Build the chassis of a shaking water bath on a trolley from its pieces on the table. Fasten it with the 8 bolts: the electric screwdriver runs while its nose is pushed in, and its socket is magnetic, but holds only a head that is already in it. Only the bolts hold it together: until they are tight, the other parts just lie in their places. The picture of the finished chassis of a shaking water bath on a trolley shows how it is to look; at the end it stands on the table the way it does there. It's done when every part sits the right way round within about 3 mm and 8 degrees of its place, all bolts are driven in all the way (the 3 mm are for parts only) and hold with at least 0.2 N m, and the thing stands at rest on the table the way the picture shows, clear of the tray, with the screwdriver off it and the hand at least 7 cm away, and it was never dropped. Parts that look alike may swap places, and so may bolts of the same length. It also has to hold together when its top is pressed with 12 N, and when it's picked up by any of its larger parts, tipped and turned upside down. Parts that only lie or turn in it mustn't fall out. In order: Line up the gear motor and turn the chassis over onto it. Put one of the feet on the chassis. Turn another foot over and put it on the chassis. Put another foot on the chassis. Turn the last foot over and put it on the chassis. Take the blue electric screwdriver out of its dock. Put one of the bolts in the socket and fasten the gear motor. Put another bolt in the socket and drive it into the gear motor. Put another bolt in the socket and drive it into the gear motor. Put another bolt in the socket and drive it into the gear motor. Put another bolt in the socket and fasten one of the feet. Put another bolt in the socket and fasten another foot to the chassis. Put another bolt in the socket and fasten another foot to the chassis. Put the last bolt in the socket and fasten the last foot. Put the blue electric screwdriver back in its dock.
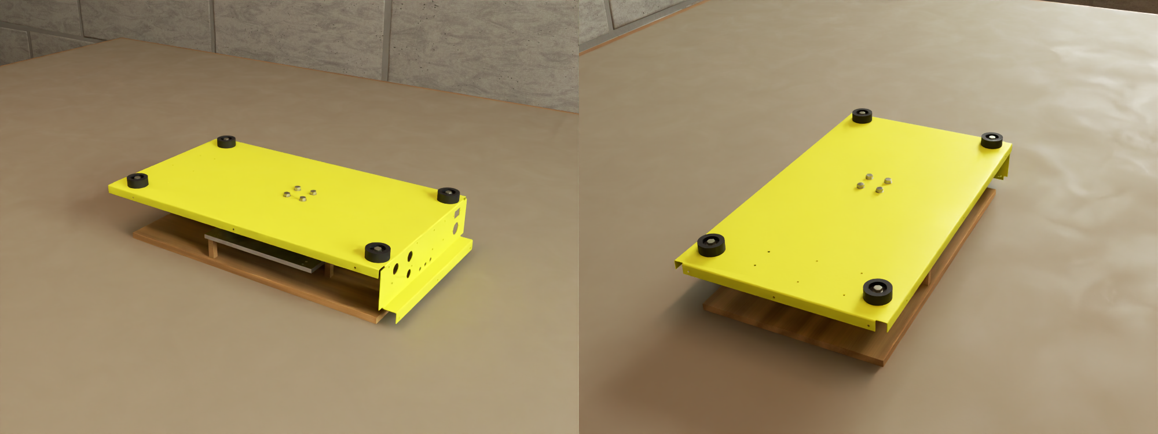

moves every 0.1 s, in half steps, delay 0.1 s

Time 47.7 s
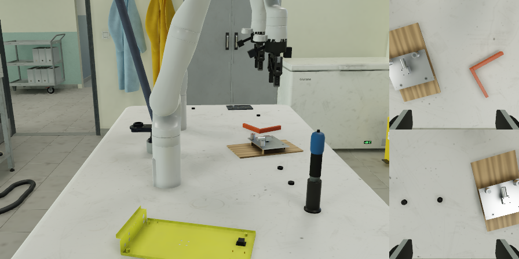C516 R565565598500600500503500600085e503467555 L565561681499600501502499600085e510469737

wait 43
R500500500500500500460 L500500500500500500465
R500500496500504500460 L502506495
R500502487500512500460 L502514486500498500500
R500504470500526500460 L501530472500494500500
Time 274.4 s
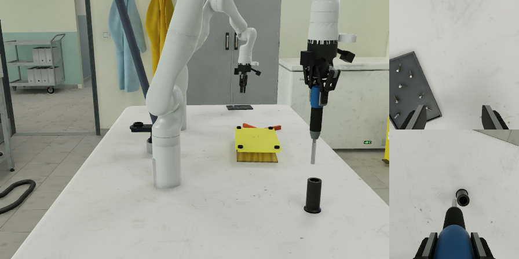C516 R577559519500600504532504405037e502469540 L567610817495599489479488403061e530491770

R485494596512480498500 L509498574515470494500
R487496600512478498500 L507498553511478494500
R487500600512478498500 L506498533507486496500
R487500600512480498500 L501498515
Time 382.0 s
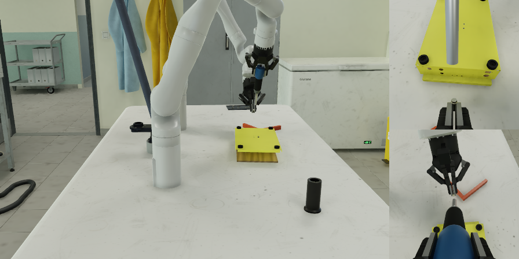C516 R562563661501583556598510483037e512470562 L565609697498570428400500503002e523490776

R499526528
R498524526
R500514518
R500508509 L500498500
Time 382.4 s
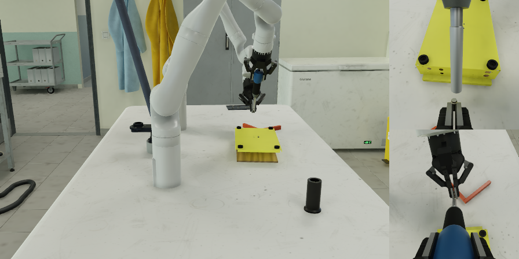C516 R561569666501583556598510483037e516472565 L565609697498570428400500503002e523490776

R499506507
R500506504
hold
R501502502
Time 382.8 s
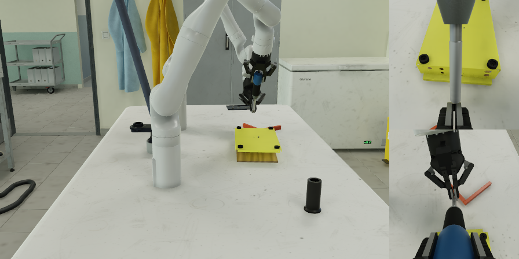C516 R561570667501583556598510483037e517473565 L565609697498570429400500502002e523490776

L499498498
hold
hold
hold
hold
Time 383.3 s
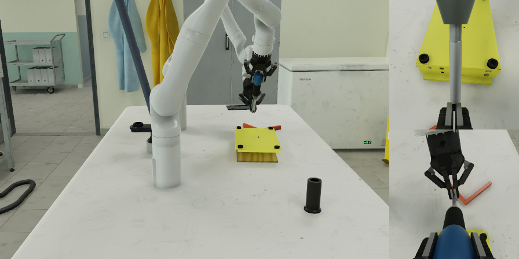C516 R562570667501583556598510483037e517473566 L565609697498570429400500502002e523490776

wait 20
R504502500503500501500
R507502501
R507502501
R502498504501504502500
R501498502500516509500
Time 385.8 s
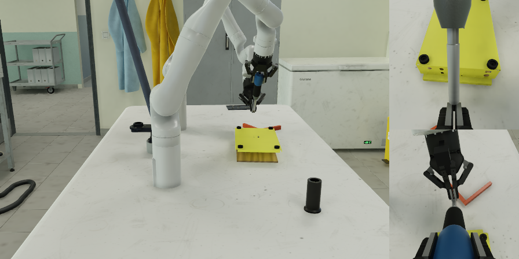C516 R562571667500583556598512483037e518474566 L565609697498570429400500502002e523490776

R500498500502530517500
R498498501502536521500
R498498501501536524500
R498498501501536524500
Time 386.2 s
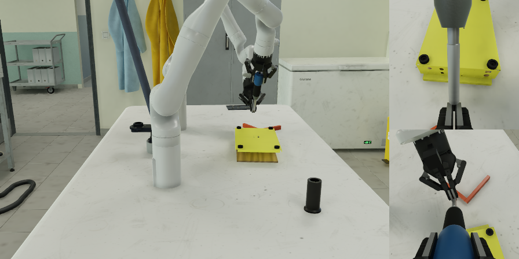C516 R562570668500583556589525463037e516473567 L565609697498570428400500502002e523490776

R500500500503536523500
R500498500501536524500
R501498502501536524500
R499498503501536524500
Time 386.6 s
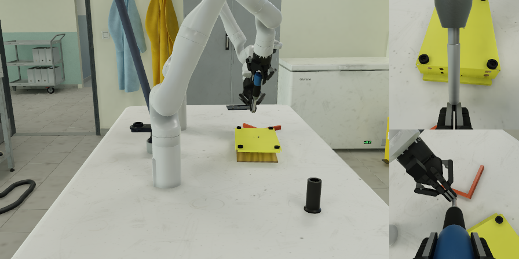C516 R562570668500583556570540441037e514472569 L565609697498570428400500503002e523490776

R501498502501536524500
R501498502501534524500
R501500502503534523500
R500500500503536523500
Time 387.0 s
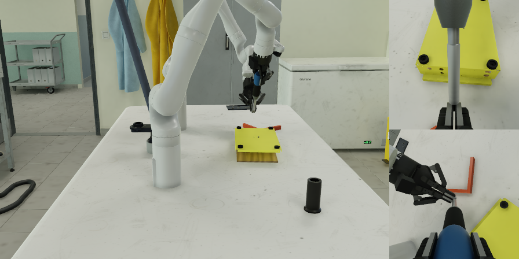C516 R563570668500582557543551426037e513471571 L565609697498570428400500502002e523490776

R500498500502532521500
R503498501501514511500
R503498501503496496500
R501500502502488490500
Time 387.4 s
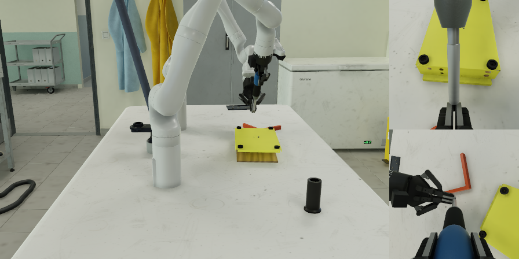C516 R563570668499582557525555420037e512471572 L565609697498570428400500502002e523490776

R501500502502488490500
hold
hold
hold
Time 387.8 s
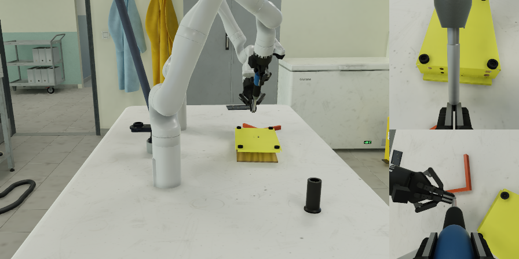C516 R563570668500582557533554422037e512471571 L565609697498570429400500502002e523490776

hold
hold
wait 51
L499500498498500501514
L499500498498500501507
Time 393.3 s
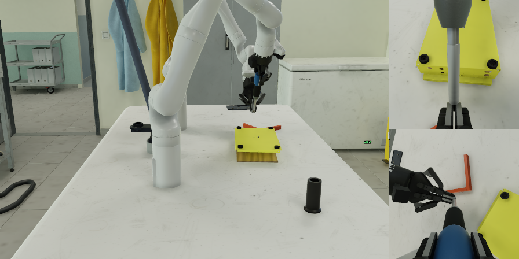C516 R563570668500582557533554422037e512471571 L565609697498570428400500502002e523490776

hold
hold
hold
hold
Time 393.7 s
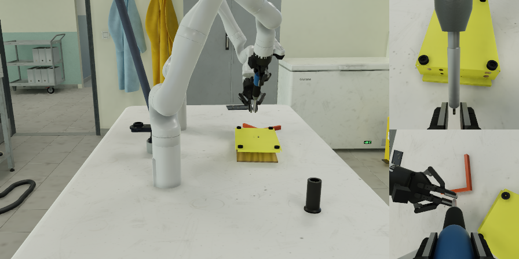C516 R563571668500582557533554423037e512471571 L565609697498569428400499502013e523490776

R499496498501502502500 L502498504
R500492496501504502500 L501494506
R499486489500508504500 L501490515501498502500e489486488
R498484483495510507500 L500484525502496504500
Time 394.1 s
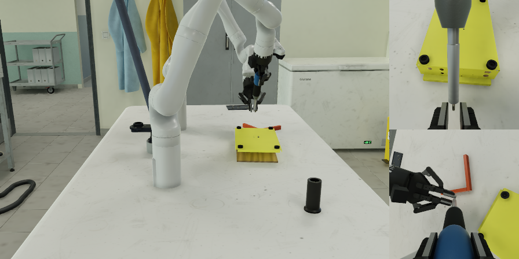C516 R563569667500582557529555421037e511471571 L565608699498570428400499502013e522489776

R495486478489510508500 L501482536503490510500
R492486472480508506500 L499488546506480520500
R489490463472506503500 L502496551508470528500
R488494456467504501500 L505504552509464534500
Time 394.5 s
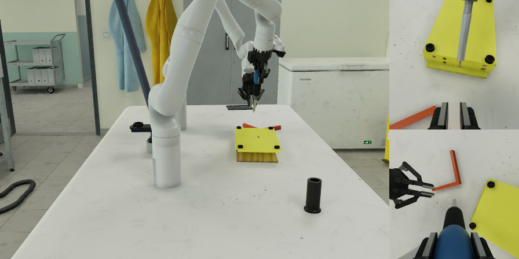C516 R562567661499590545521544413037e507470573 L565605708499572431402486487013e518484772

R488496455464500501500 L504510555509460538500
R486494456466500500500 L503510557509456538500
R484496456466500500500 L502510555511456537500
R486496456466500500500 L503512553511456537500
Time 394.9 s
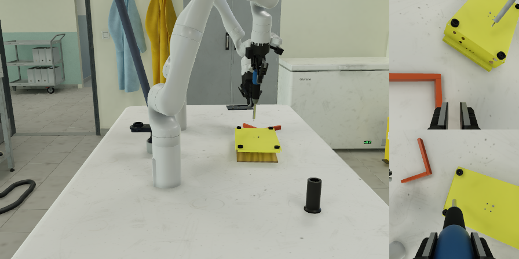C516 R558567651499598520521520404037e505470579 L566608721500576436419462456013e518482768

R489498461469500501500 L503510553510454536500
R490500472475500500500 L497508556511454535500
R492504484482498500500 L496506554510454533500
R496504493 L498508553510454533500
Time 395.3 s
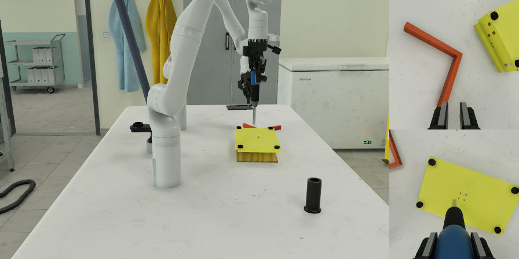C516 R556567645499600501521502402037e505471584 L565610733501581441451449429013e519481764

R501504497 L500508556510452533500
R500502500 L502506555510452531500
R500502500498500501500 L500508556511452530500
L500510552511452530500
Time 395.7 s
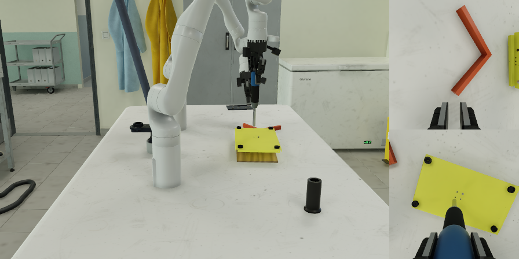C516 R556568644499600500521500402037e506472585 L565612746501585448493448415013e522481761

L501510554510450528500
L503510553510450528500
L504508555509450527500
L504508555509450527500
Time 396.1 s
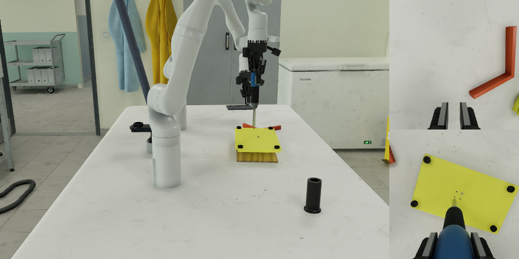C516 R556568644499600500521500402037e506472585 L565614758501589454536457417013e525482759

L503508557511448526500
L502508555510448524500
L500510556510446524500
L502512555510444524500e533514485
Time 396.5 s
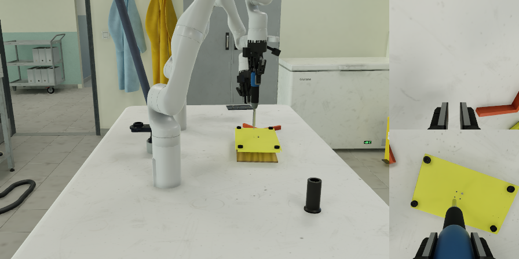C516 R556568644499600500521500402037e506472585 L564615770501592462573473437013e529485758

L503510553511444521495
L501506558511446521500
L500506561510446519500
L501506558509446518500
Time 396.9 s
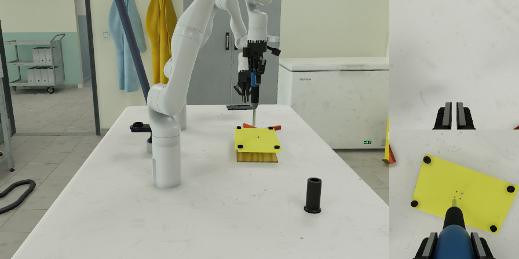C516 R556568644499600500521500402037e506472585 L564617782501595469596490472006e535488756

L501506558511444517500
L502508555511444517500
L502508555510444515500
L499510555509444513500
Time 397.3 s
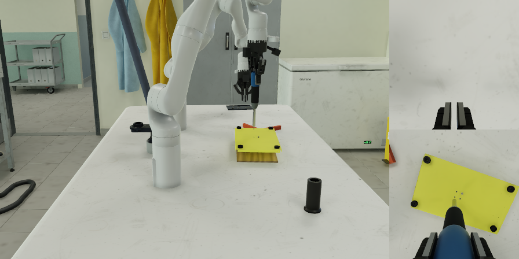C516 R556568644499600500521500402037e506472585 L564618793500597477599503514006e540492757

L500508552509444513500
L499508550509444513500
L500510552510444511500
L500510556510444511500
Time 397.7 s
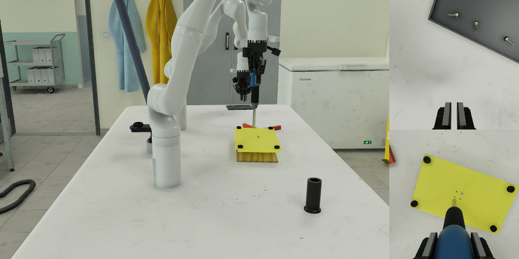C516 R556568644499600500521500402037e506472585 L564619804500599484583509555006e545497757

L504512559509444509500
L504512559511444508500
L501514558511442508500
L502510555510442506500e526536507
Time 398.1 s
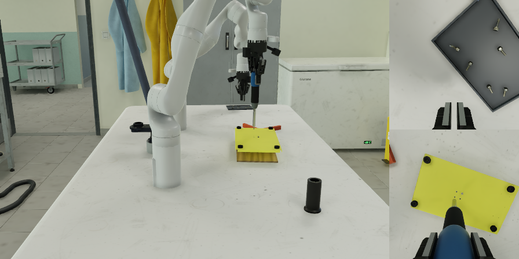C516 R556568644499600500521500402037e506472585 L565622816499600491552509585006e551504760

L500510556509442504500
L500508556511444503500
L496508554510446502500
L497512547508450503500
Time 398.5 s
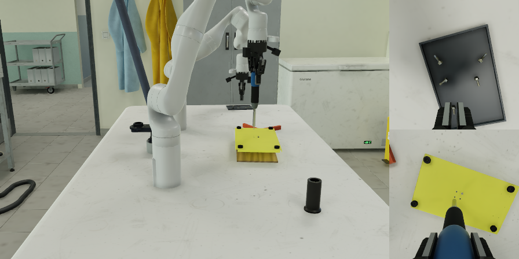C516 R556568644499600500521500402037e506472585 L566624827499600497511503599006e555511762

L497518538507458501500
L499524523504472500500
L498524514504484500500
L500522504
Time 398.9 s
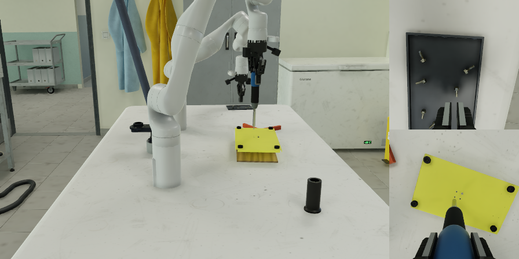C516 R556568644499600500521500402037e506472585 L566629833498600500488499599006e557517764

L502518499
L499512498
L500506500
hold
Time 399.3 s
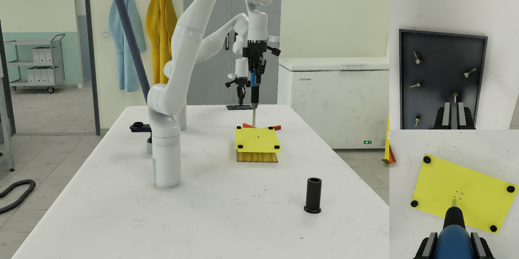C516 R556568644499600500521500402037e506472585 L566631833498600501488499599006e558518764

hold
hold
hold
hold
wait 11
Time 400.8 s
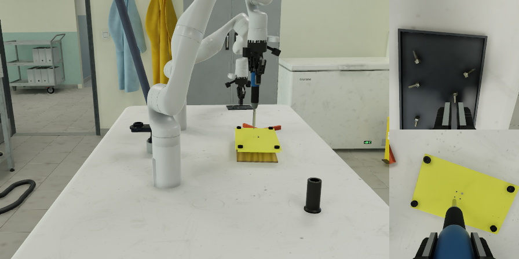C516 R556568644499600500521500402037e506472585 L566631833498600501488499599006e558518765

hold
hold
hold
hold
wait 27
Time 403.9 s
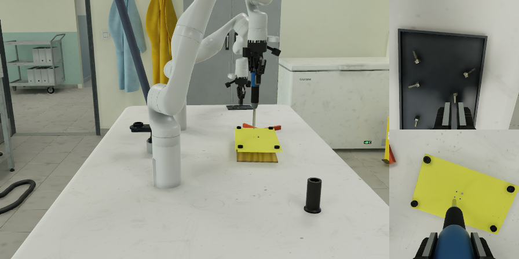C516 R556568644499600500521500402037e506472585 L566631833498600501488499599006e558518765

hold
hold
hold
hold
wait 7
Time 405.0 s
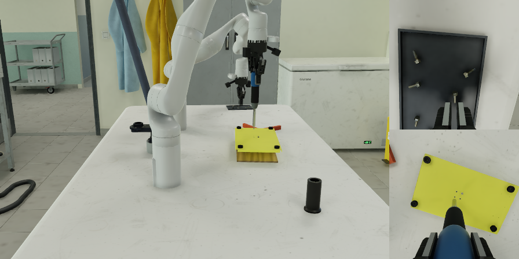C516 R556568644499600500521500402037e506472585 L566631833498600501488499599006e558518765

hold
hold
hold
hold
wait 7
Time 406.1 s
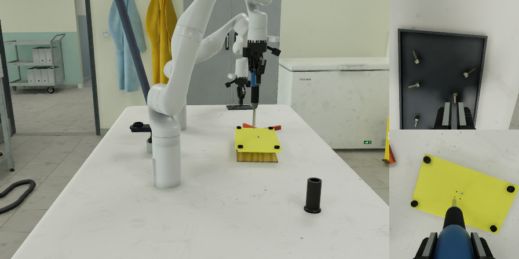C516 R556568644499600500521500402037e506472585 L566631833498600501488499599006e558518765

hold
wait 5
R500500500
R500514500
R500526500
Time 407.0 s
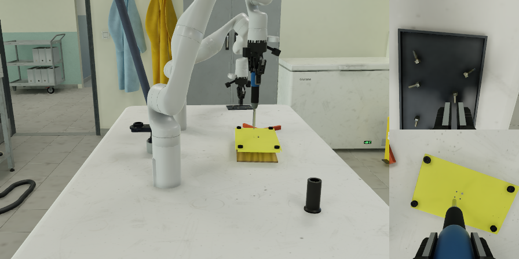C516 R556568644499600500521500402037e506472585 L566631833498600501488499599006e558518765

R501528497
R502518499
R502510499
R500504500
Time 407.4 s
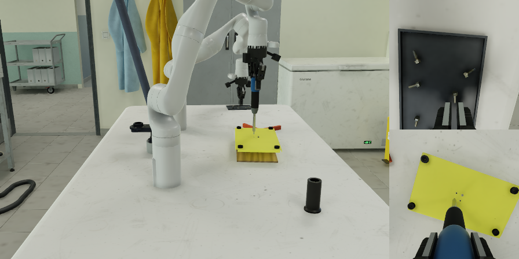C516 R556574644499600500521500402037e507473586 L566631833498600501488499599006e558518765

R500500500
R500500500
hold
hold
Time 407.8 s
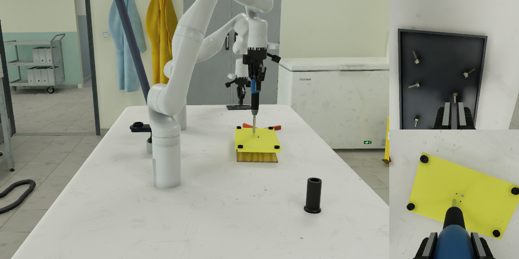C516 R557575644499600500521500402037e508473586 L566631833498600501488499599006e558518765

R500500500
hold
R498502501
R498502501
R500502500
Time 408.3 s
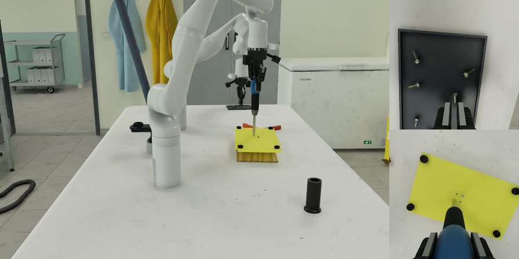C516 R556576644499600500521500402037e508473586 L566631833498600501488499599006e558518765

hold
hold
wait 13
R500500500
R499506498
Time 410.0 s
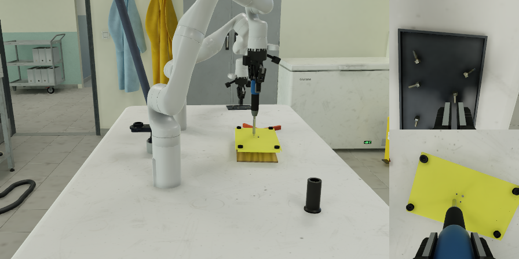C516 R556576644499600500521500402037e508473586 L566631833498600501488499599006e558518765

R499512498
R500512500
R500512500
R499514498
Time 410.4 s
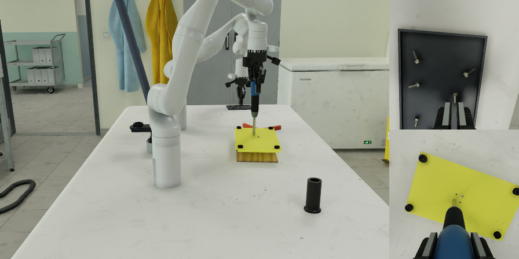C516 R556577644499600500521500402037e508473586 L566631833498600501488499599006e558518765

hold
hold
R497510499
R497512499
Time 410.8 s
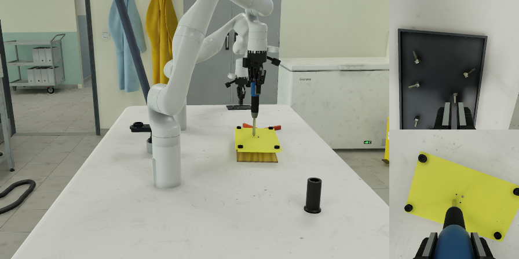C516 R556578644499600500521500402037e508473586 L566631833498600501488499599006e558518765

hold
hold
R498512496
hold
